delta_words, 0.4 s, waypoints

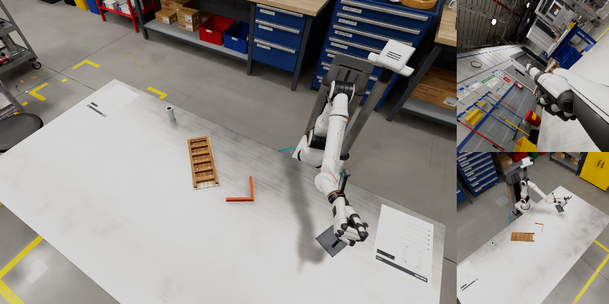R 508 860 301, 72 -7 -69, -69 -8 -72, 0, tips 92 136 114, 31 54 86, 7 51 76, -17 52 68, -40 54 86. Base. Camera 1847, 0 78 63, 100 0 0

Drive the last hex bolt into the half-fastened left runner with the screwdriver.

R left 1 up 3 tipaway 0t500500500i500503498m500504503r500500499l500502498 B500501500
